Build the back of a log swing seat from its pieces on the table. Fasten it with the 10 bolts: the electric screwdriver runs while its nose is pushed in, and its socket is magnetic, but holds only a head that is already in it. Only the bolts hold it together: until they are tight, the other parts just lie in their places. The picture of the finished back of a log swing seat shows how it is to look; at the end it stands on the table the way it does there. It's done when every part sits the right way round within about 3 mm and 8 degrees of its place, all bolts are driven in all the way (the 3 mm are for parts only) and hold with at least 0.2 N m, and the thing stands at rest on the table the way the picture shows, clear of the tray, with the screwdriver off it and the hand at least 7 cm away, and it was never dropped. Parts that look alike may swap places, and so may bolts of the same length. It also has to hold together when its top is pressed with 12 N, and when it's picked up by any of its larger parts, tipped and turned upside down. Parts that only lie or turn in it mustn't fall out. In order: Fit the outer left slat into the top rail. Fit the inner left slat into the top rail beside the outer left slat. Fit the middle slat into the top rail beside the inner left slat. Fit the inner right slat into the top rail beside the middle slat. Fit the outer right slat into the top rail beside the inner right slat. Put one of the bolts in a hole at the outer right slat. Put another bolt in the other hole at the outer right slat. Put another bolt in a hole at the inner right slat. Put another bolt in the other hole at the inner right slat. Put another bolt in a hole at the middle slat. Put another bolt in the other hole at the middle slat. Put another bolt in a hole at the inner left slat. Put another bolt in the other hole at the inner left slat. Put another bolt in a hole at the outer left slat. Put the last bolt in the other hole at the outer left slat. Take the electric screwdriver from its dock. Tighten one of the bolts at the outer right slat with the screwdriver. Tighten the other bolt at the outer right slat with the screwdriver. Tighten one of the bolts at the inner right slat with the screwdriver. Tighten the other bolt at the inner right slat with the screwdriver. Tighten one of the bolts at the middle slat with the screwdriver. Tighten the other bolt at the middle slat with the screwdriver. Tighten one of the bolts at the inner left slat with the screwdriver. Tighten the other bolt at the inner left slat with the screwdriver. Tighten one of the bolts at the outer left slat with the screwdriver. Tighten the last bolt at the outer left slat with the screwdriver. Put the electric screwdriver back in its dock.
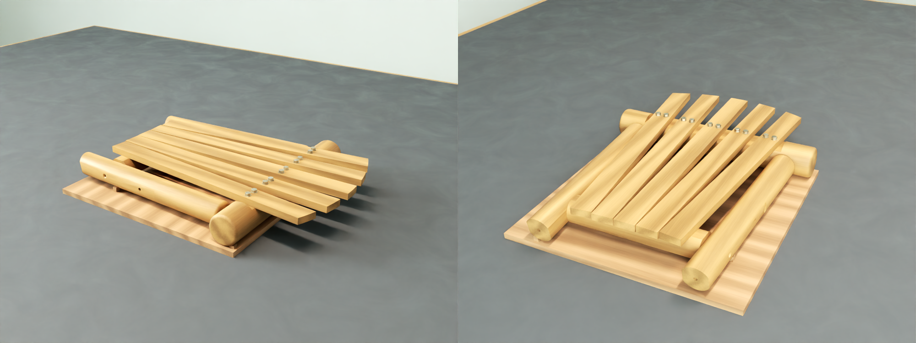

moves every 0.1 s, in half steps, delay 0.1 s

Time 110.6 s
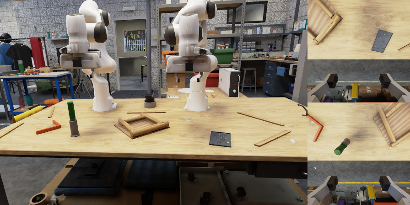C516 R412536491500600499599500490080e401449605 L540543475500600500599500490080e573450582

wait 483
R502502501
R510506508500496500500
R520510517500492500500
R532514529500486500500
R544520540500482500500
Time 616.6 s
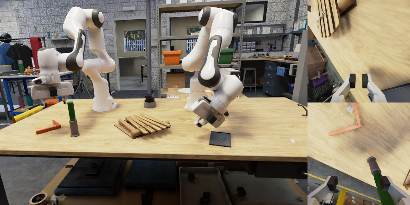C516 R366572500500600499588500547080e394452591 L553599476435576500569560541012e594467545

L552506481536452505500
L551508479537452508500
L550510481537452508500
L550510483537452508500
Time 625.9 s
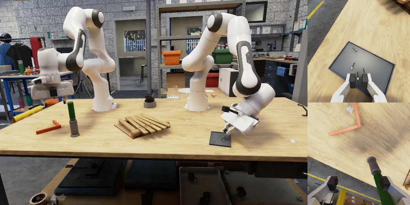C516 R366572500500600499588500547080e395452591 L584605466428568487482500598012e603475540

L503518499500494500500
L503524499500494500500
L503524499
L501518498500496500500
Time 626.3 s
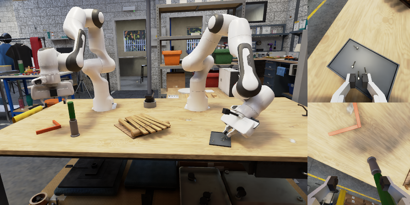C516 R366572500500600499588500547080e395452591 L584608466428568485479500598012e605477539

L500512500
L500506500
L500502500
hold
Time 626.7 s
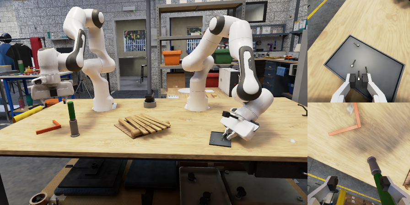C516 R366572500500600499588500547080e395452591 L584611466429568483477500597012e605478537

L500500500500500500488
hold
hold
hold
hold
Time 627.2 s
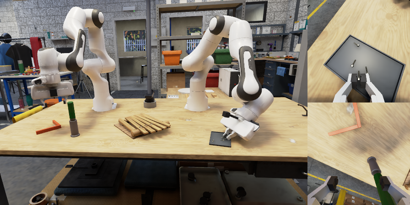C516 R366572500500600499588500547080e395452591 L584611466429568483477500597006e605478537

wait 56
L500498500
L498492499
L496484501498504499500
L492478504495508496500
L487474506489516494500
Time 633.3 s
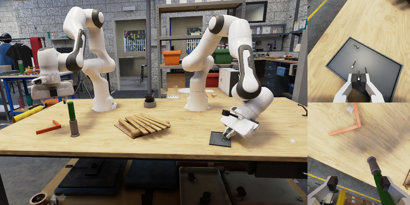C516 R366572500500600499588500547080e395452591 L584609466429568484479501598006e605477538

L479472508483524493500
L472474510476532490500
L464480514470540490500
L459484516468546489500
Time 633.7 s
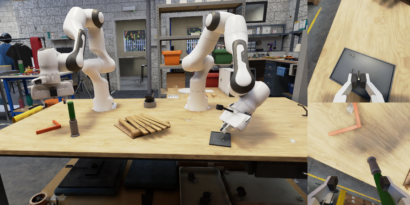C516 R366572500500600499588500547080e395452591 L579603468430571487499517599006e601473541

L453486516466548489500
L453488516466548489500e486486512
L452490518466550489500
L451490520467550491500
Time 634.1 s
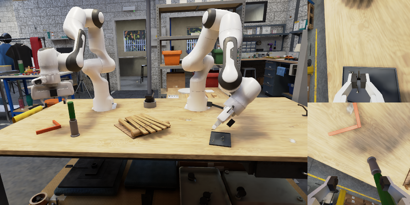C516 R366572500500600499588500548080e395452591 L569600471433574493536540584006e598469544

L451492520467550491500
L454494519467550491500
L450494519468552494500
L452494518468554496500
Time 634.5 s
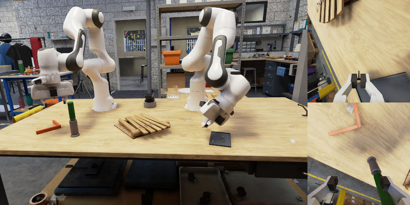C516 R366572500500600499588500547080e395452591 L559599476436577500566555551006e594467546

L454496519468554496500
L454496519469552498500
L454494519469552498500
L455494521471554499500
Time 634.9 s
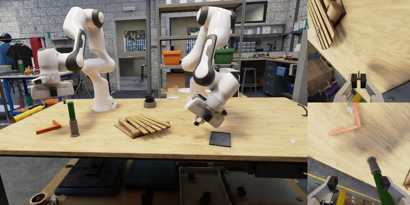C516 R366572500500600499588500547080e395452591 L549598479439579506579561506006e591465546

L453494521471554499500
L452494518472554501500
L452494518472554503500
L452496518472556503500
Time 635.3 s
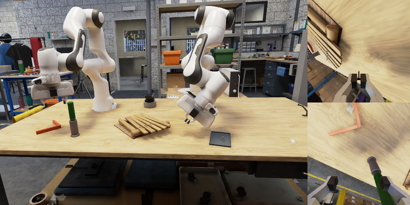C516 R366572500500600499588500547080e395452591 L538596484443581513572557460006e588464547

L452498518473556506500
L452498518475556507500e501506492
L454496519475554507500
L453496521474554508500
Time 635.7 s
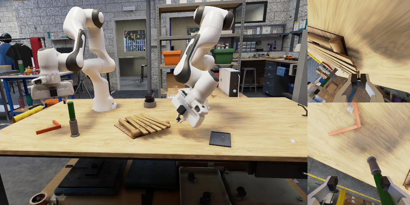C516 R366572500500600499588500547080e395452591 L528596488447582520544547423006e587465546

L454498519475556511500
L454498519475556511500
L452498518475556511500
L450498517477556513500
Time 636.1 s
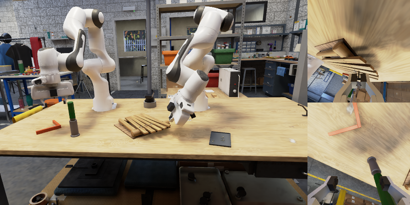C516 R366572500500600499588500547080e395452591 L518595492450583526503532405006e586466544

L453498516479556514500
L455496517479554514500
L456494517481552515500
L462494515483546513500
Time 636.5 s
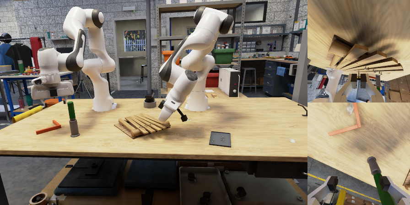C516 R366572500500600499588500548080e395452591 L508595495454583532460514409006e585469541

L467496512486538510500
L475498511491526508500
L484498505494518506500
L493498502496510505500
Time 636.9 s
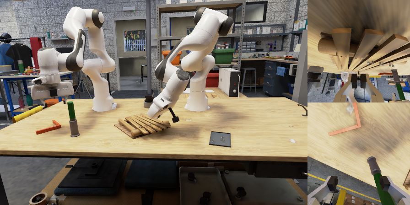C516 R366572500500600499588500548080e395452591 L501594498457583536438502422006e585471539

hold
L500500500
hold
hold
hold
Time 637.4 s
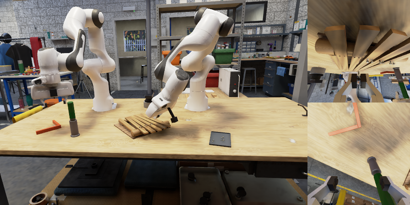C516 R366572500500600499588500547080e394452591 L501594498457582537435500424006e585471538

hold
hold
hold
L500500500500502500500
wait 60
L500504500
L500510500
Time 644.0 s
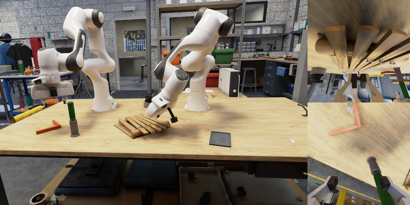C516 R366572500500600499588500547080e395452591 L501594498457582537435500424006e585471538

L498520499
L498526499
L497526501
L499520502
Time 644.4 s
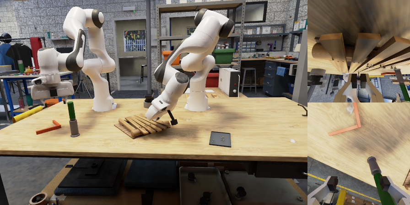C516 R366572500500600499588500548080e394452591 L500597498457582538435500424006e585474535

L500512500
L500508500
hold
L500502500
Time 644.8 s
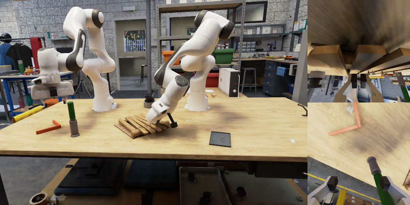C516 R366572500500600499588500547080e394452591 L500601498457582537435500424006e585476534

hold
L499502502
L498502499
hold
L501500498
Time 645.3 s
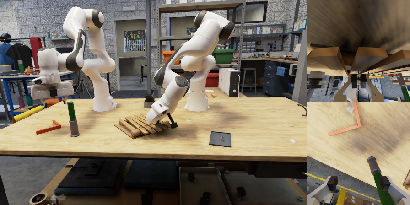C516 R366572500500600499588500547080e395452591 L500601498457582537435500424006e584476533

L503500499
hold
L502500501
hold
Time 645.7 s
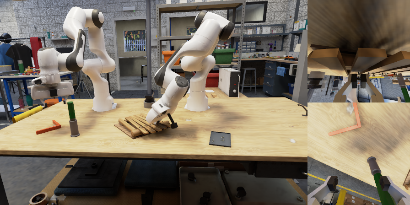C516 R366572500500600499588500547080e394452591 L501601498457582537435500424006e585476533

L499502502
L500502500
hold
hold
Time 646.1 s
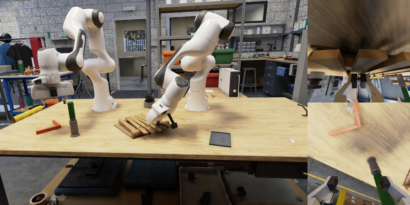C516 R366572500500600499588500547080e395452591 L501602498457582537435500424006e585476533

hold
hold
hold
hold
hold
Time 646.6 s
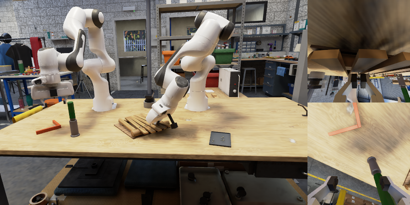C516 R366572500500600499588500547080e395452591 L501602498457582537435500424006e585476533

hold
hold
hold
hold
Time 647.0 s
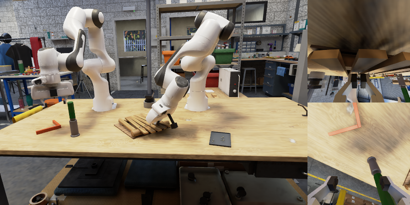C516 R366572500500600499588500547080e395452591 L501602498457582537435500424006e585476533

hold
hold
hold
hold
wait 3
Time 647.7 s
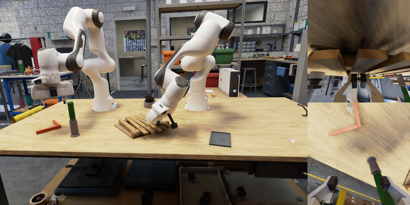C516 R366572500500600499588500547080e395452591 L501602498457582537435500424006e585476533

hold
L500500500498500499514
L500500500498500499506
hold
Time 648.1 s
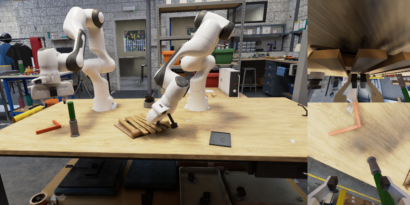C516 R366572500500600499588500547080e395452591 L501602498457583537435500424012e584476533

hold
hold
hold
hold
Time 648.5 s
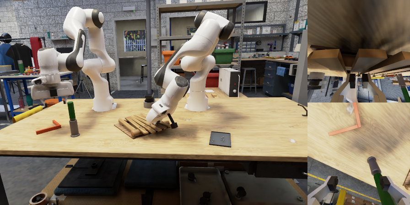C516 R366572500500600499588500547080e395452591 L501602498457583537435500424012e584476533

hold
hold
hold
hold
hold
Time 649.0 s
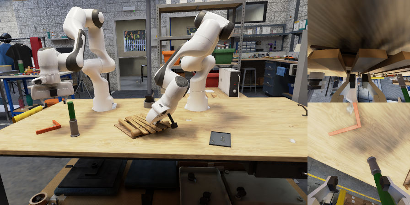C516 R366572500500600499588500547080e395452591 L501602498457583537435500424012e584476533

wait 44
L500496500
L501490498
L503484497503496499500
L507482498505490497500
L514482496506480494500
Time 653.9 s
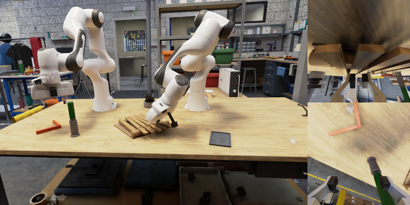C516 R366572500500600499588500547080e395452591 L501600498457583537436501423012e585475535

L521484492509472490500
L529490488514462490500
L535496488516454488500
L540500488517448487500
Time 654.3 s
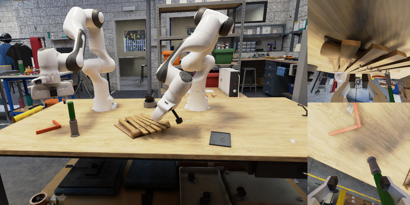C516 R366572500500600499588500547080e395452591 L505596496455583533453510412012e585471539

L541500484519446485500
L543502484521446486500
L545504485521444488500
L545504485520444490500
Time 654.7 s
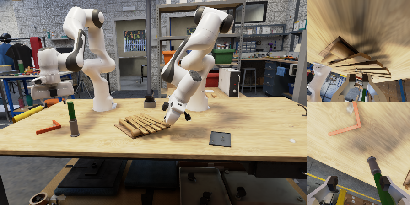C516 R366572500500600499588500547080e394452591 L514596493452583527493527404012e586468542

L543504484522446490500
L543502484524446491500
L543500484523446493500
L544502483523444493500
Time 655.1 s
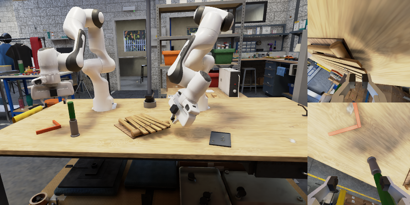C516 R366572500500600499588500547080e394452591 L524597490448583519535541416012e586466545

L544504483523444495500
L543502484525446495500
L545502485526446498500
L542502486526446498500
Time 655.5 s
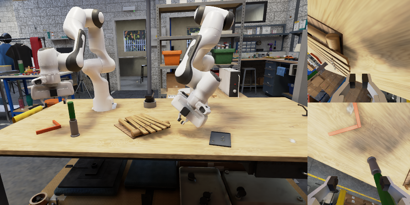C516 R366572500500600499588500547080e394452591 L533598486445583511567552447012e588465546

L542504486525446500500
L541504484525448500500
L544506483527446502500
L544502483527446502500
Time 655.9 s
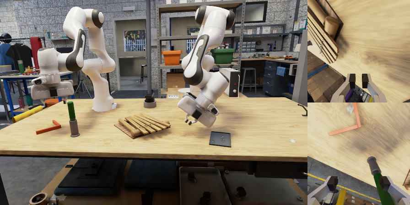C516 R366572500500600499588500547080e394452591 L542598483442581504581558490012e589464547

L545502485528446505500
L543502484527448507500
L544504483529448507500
L541504484529450507500
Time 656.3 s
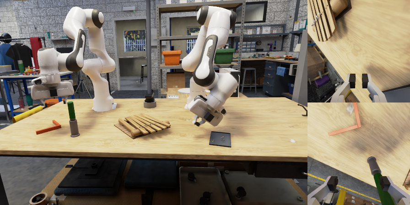C516 R366572500500600499588500547080e394452591 L552599480439579497573558535012e592465547

L542504486529450507500
L544506487530448510500
L545506485530448512500
L545506485531450514500
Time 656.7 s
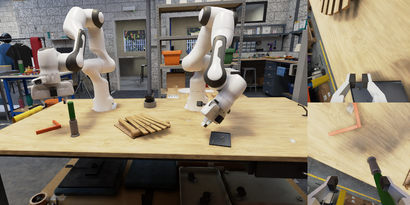C516 R366572500500600499588500548080e394452591 L561600477437577490548549572012e594466547

L542506486531452514500
L545508485531452514500
L543508484531452514500
L543510484530452516500
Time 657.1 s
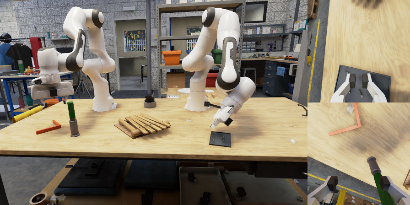C516 R366572500500600499588500547080e394452591 L570601473434573483512532594012e598468546

L538510487530456516500
L533510488527462515500
L526508490521470513500
L520506492514478509500
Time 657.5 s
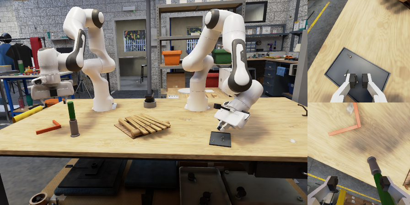C516 R366572500500600499588500547080e394452591 L579603470432570477477509597012e602470544

L512504495509486505500
L504504499
L503502499
hold
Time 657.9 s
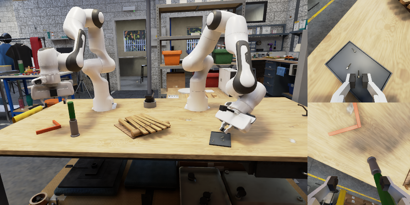C516 R366572500500600499588500547080e395452591 L582605469431568475465499594012e603472543

L500500500500500500500
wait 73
L500502500
L500508500500498500500
L500516500
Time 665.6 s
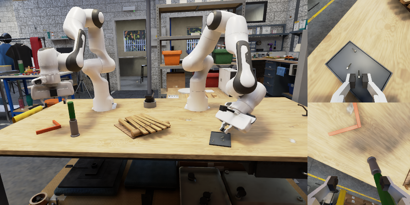C516 R366572500500600499588500547080e394452591 L582605469431568475465500594012e603472543

L498522499500498500500
L500524500500496500500
L499522502
L500514500
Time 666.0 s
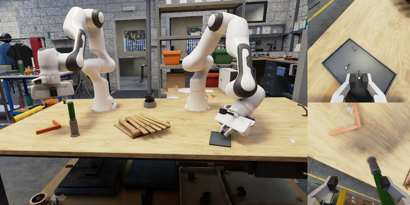C516 R366572500500600499588500548080e395452591 L581609469432568474463499593012e605475541

L500508500
hold
L500502500
L500500500500500500488
hold
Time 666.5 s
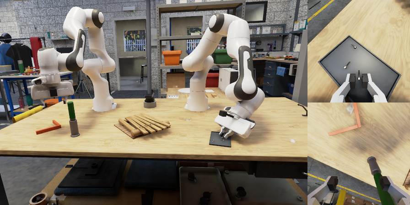C516 R366572500500600499588500547080e394452591 L581611469432568473463500593012e606476540

hold
hold
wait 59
L500498500
L498492499
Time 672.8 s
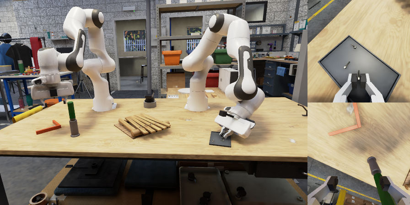C516 R366572500500600499588500547080e395452591 L581611469432568473463500593006e606476540

L498486499498502499500
L496480501495506496500
L490478505491512495500
L483474507486520491500
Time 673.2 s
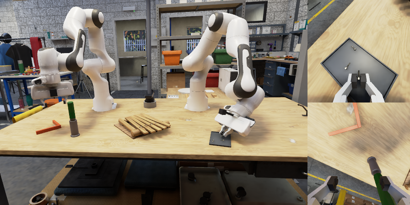C516 R366572500500600499588500547080e394452591 L581608469432568473465502594006e604474541

L476476509481530487500
L467478510476538484500
L463482511472544483500
L462484513470548484500
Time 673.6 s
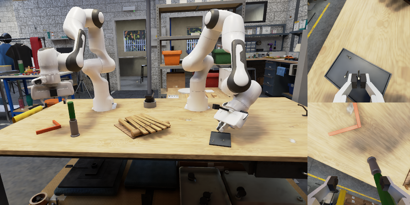C516 R366572500500600499588500547080e394452591 L576603471433571477486518597006e600470544

L459488516470548484500
L456490517470550484500
L456492517469550486500
L457492516468550488500e489492507
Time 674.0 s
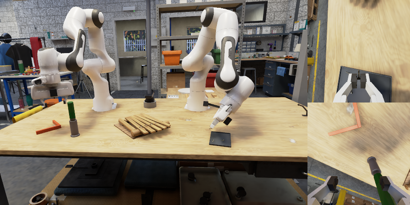C516 R366572500500600499588500547080e395452591 L567600475435575485525540588006e596466547

L456494517470550488500
L456494517472552489500
L459494516472552489500
L459496516471552491500
